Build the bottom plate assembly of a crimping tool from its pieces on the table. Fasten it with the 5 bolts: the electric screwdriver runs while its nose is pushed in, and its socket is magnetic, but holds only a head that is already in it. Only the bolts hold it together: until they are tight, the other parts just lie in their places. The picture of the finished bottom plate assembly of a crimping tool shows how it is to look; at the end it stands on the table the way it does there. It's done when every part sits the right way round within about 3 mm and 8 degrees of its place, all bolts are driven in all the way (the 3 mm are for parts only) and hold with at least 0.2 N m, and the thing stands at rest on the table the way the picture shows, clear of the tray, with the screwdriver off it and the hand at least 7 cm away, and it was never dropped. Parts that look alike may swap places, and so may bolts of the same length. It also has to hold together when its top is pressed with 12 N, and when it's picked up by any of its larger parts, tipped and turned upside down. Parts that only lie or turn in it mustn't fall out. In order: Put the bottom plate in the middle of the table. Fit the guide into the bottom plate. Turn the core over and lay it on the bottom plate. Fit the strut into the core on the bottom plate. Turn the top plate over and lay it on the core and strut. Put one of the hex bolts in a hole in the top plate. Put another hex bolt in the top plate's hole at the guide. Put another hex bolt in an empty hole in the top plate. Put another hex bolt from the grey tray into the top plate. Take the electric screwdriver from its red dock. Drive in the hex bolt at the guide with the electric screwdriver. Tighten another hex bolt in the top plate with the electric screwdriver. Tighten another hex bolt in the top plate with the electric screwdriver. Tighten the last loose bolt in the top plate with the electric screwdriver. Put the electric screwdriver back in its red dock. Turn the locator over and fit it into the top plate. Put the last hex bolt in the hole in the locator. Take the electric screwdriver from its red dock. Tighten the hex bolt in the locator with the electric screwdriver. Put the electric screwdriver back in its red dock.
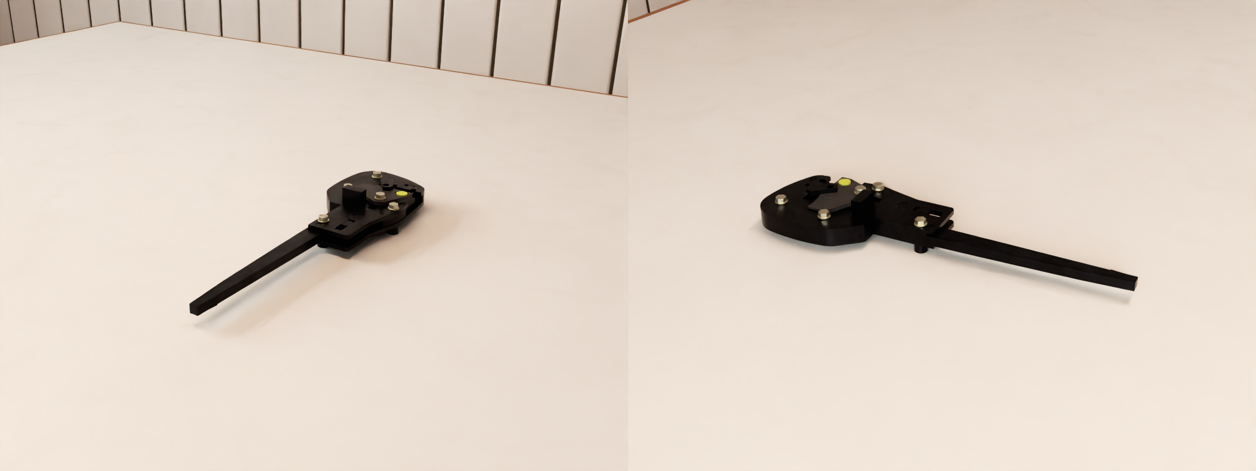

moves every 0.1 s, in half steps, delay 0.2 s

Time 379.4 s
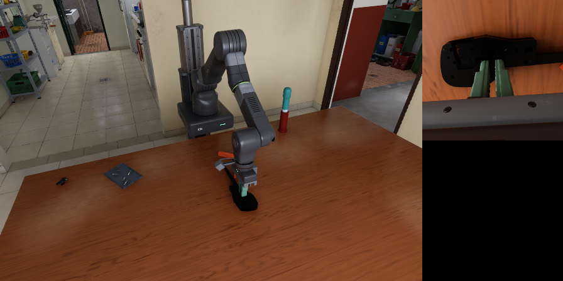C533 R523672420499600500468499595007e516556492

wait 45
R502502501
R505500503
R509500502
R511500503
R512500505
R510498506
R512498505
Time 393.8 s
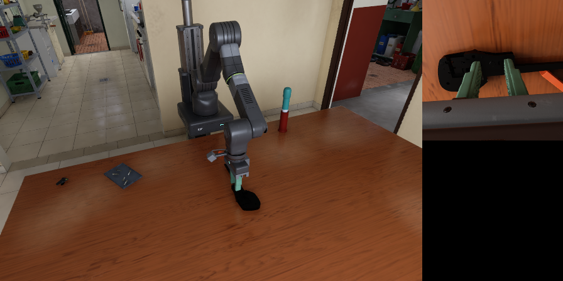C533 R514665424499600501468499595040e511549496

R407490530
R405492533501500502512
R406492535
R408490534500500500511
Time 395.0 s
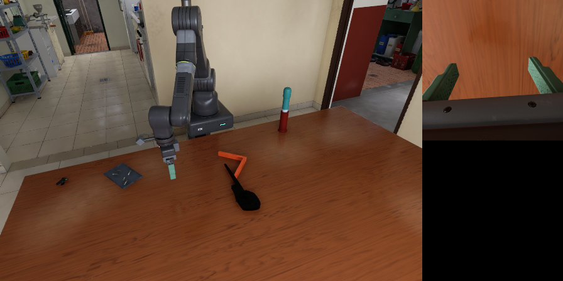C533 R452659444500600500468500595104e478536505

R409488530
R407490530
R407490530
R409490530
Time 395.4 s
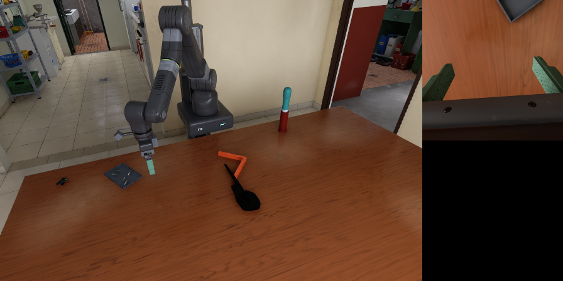C533 R434657449500600500467500595108e467536508

R418492527
R430492524498500501500
R451494518
R472494512
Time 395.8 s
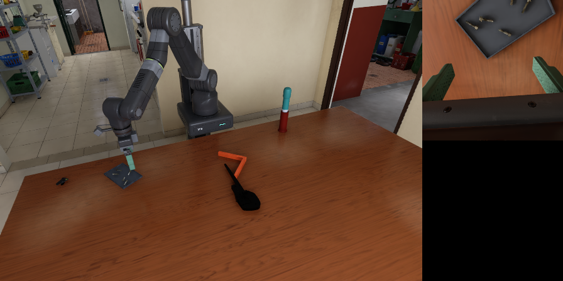C533 R412656456500600500467500595108e457537511

R488496508
hold
hold
hold
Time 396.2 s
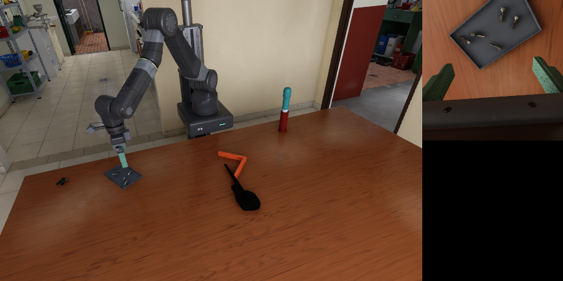C533 R406655458500600500467500595108e453537512

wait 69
R501500502501502496500
R497502503502504491490
R491506507503508487500
R488512510501510481472
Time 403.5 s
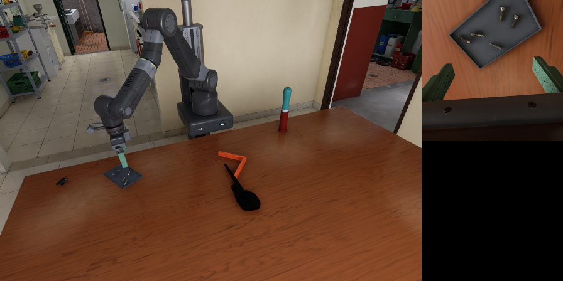C533 R406655458503600500469501595108e452537512

R486516510501512473500
R485518513503516468477
R483518513503516468500
R484516511504516470479
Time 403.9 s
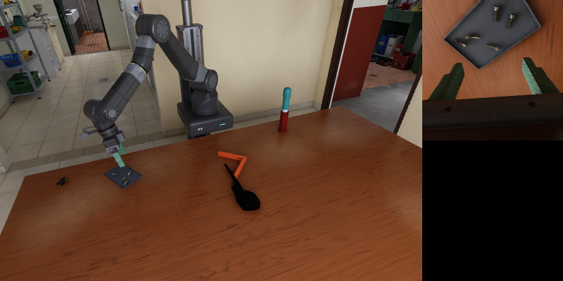C533 R403658460520598501477504597070e445542511

R484516511504516470500
R484516511501516468484
R482512509501516468500
R482508509503516468492
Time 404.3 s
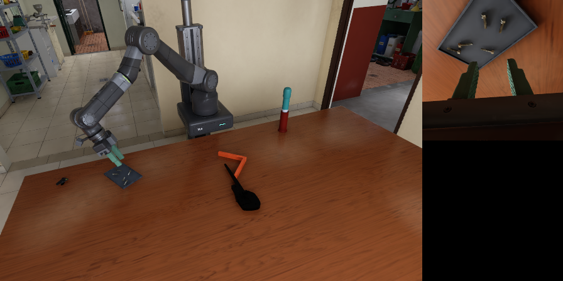C533 R399662462542591500491505599028e434551509

R484508509503516468500
R484510509503516468500
R484514509502516470500
R486520508502514477500
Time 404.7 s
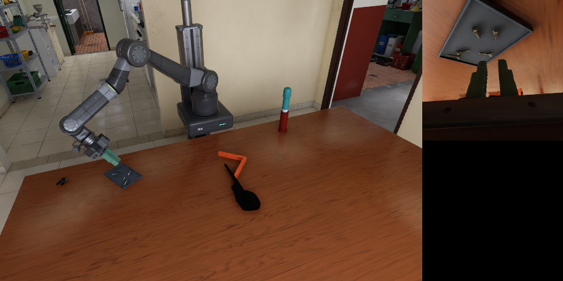C533 R395665464563578495504503600015e422562509

R491522507502508485500
R497522503500504492500
R501514502
R501504502500500500500
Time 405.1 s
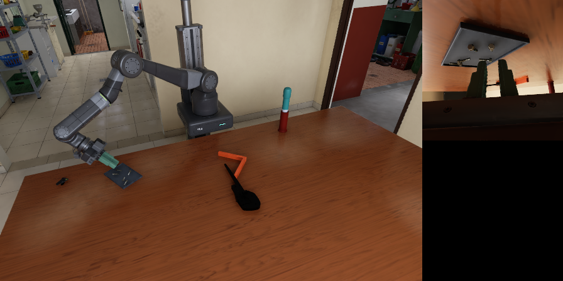C533 R392670465574567491513500599015e413573510

hold
hold
hold
R502498501
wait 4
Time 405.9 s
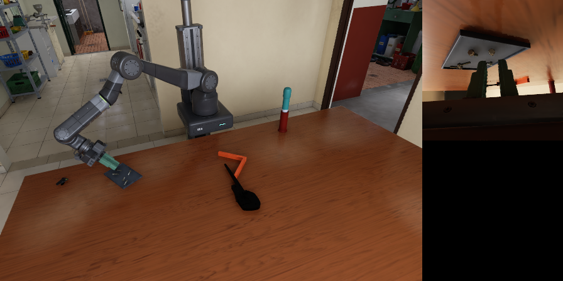C533 R392671465574567491513500599015e413575510

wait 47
R502500501
R502504501500502500500
R504506501500504500500
R505506503500504500500
R503506503
R501508502500502500500
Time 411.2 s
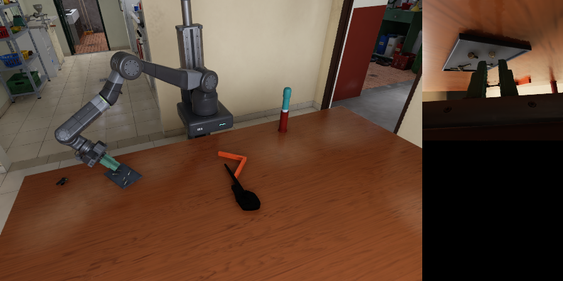C533 R392672465574567489515500599015e412575510

R501508502
R501506502
hold
R502502501
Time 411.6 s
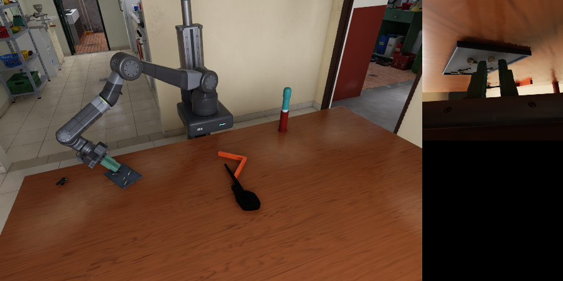C533 R392674465574566488516499599015e412576510

R502502501
R502502499
R502502499
R502504501
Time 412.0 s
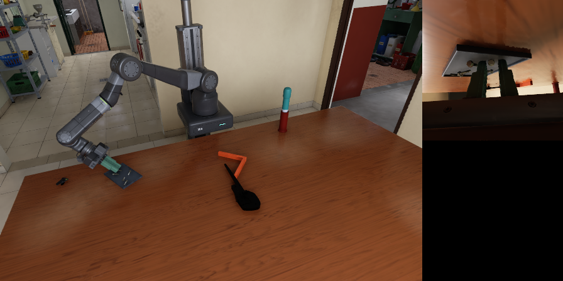C533 R392675465574566488516500599015e412576510

R501498502
hold
R502498501
hold
hold
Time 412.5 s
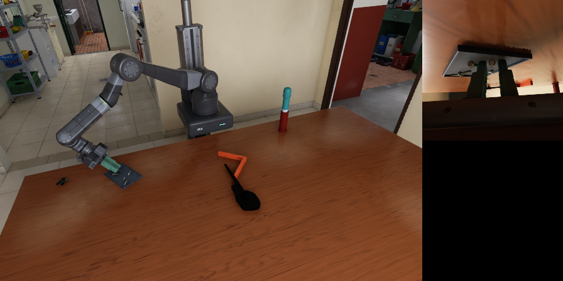C533 R392675465574566488516500599015e412577510

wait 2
R501500502
R501500502501500502485
hold
R502500501
hold
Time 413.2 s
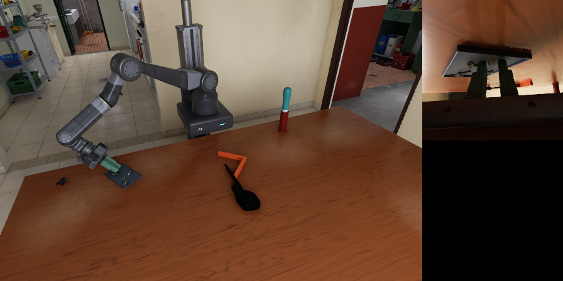C533 R392675465573567488516499599015e412576510

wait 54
R502496501
R502486501
R512472499499498502500
R531464493498498509500
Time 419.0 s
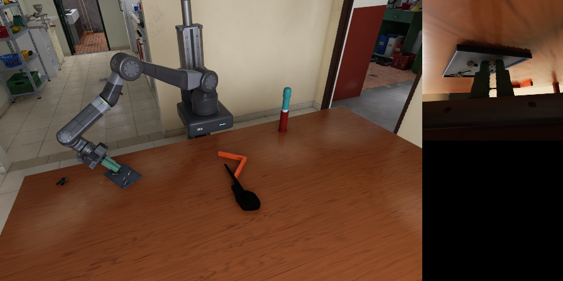C533 R392675465573567489516499599008e412576510

R555464489499496517500
R572468482498494523500
R583472479497492526500
R588478481497492528500
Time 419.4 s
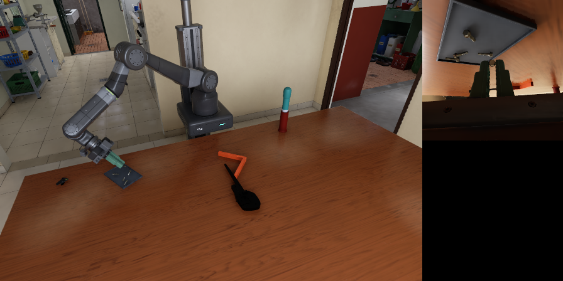C533 R401667463567573489514502599008e419565510

R588482481497492528500
R586488480497492528500
R588492479497492528500
R590494479496494528500
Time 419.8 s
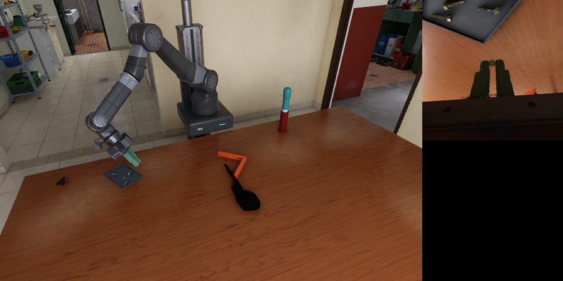C533 R420663458551586491507506600008e437549509

R590494479496494528500
R588494479497492528500
R588494479497492528500
R588496479496492528500
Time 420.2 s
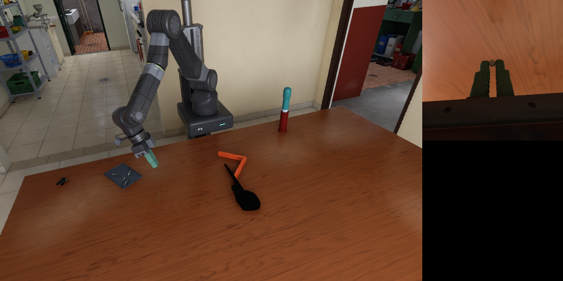C533 R440662453532595492499509600008e456538509

R590498481496492528500
R588498479497494528500
R586498480497494528500
R587496477496492528500
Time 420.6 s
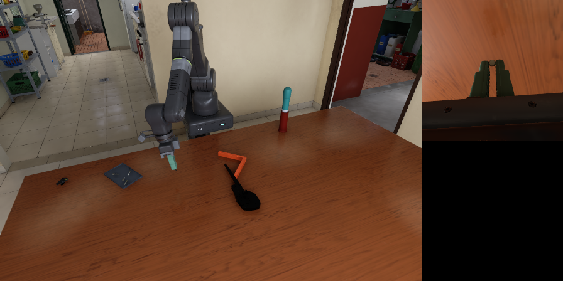C533 R460662448511599491491510599008e475533509

R587496477496492528500
R587498477496492528500
R587498477496492528500
R587498477497494528500
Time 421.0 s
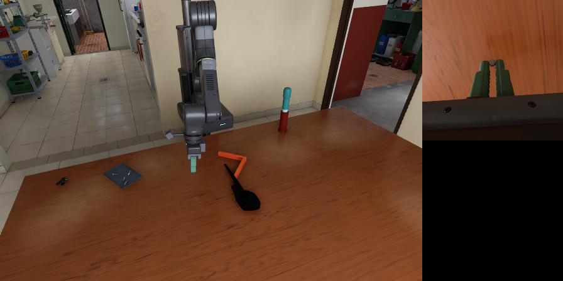C533 R479662443489599489483509598008e492533509

R585500478497494528500
R585500478496492528500
R586502480496492528500
R588506479497492526500
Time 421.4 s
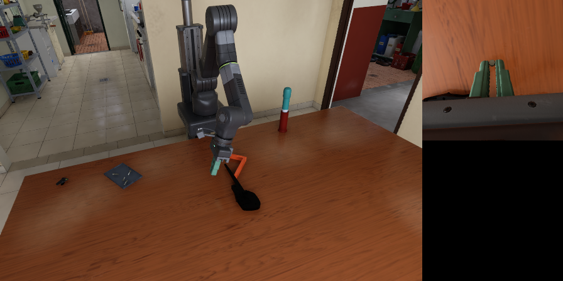C533 R498661437468594485476507597008e509537507

R586508480497494526500
R574510481498494521500
R551514488498496515500
R524518495498498507500
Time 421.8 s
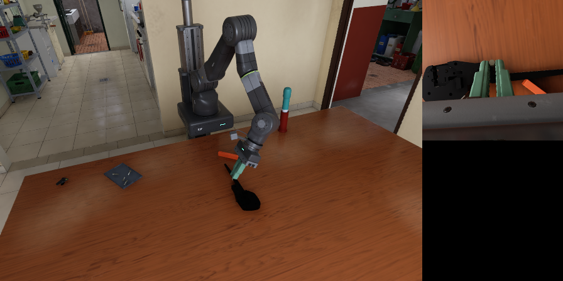C533 R517663433450585481470504595008e525546505

R504516499
R498508501
hold
hold
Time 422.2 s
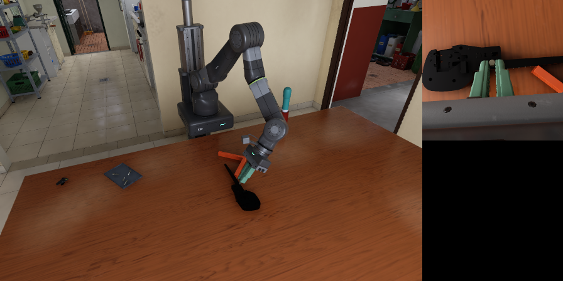C533 R522666431446582479468503595008e532552503

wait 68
R499500502502500501500
R499502502502498501500
R498504501
R498504501
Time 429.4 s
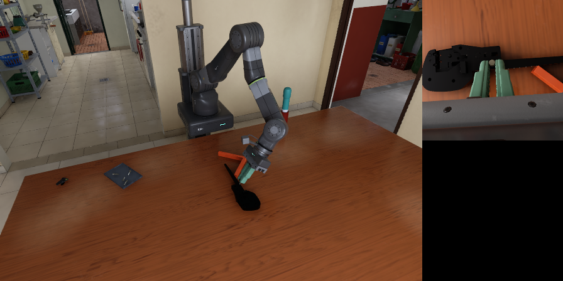C533 R522667431446582480468502595008e532552502

R498504501
R499504502
R498502501
R500500500
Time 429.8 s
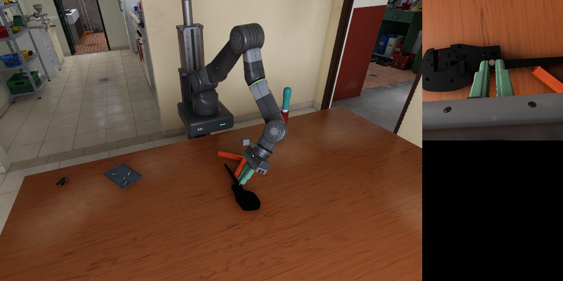C533 R522668431446582480467502594008e532553502

R500500500
R501500502
R501500504
R500500506
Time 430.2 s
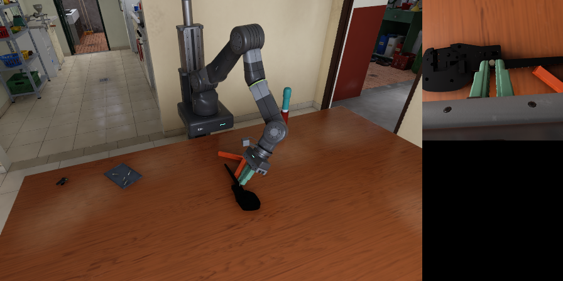C533 R522668431446582480467502594008e532553502

R497498505
R495498504
R496500499
hold
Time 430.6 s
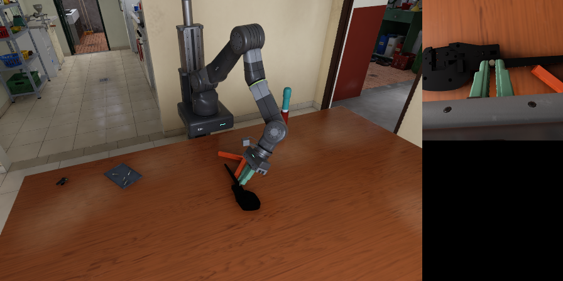C533 R522668432446582479467502594008e532553502

R499500498
R502500499
R502500501
hold
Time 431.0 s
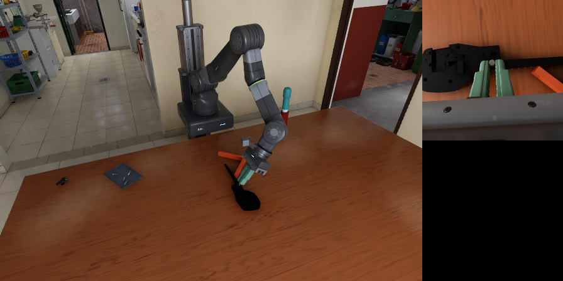C533 R522669431446582480467502594008e532553502

R499500502
hold
R499504502
R498508501
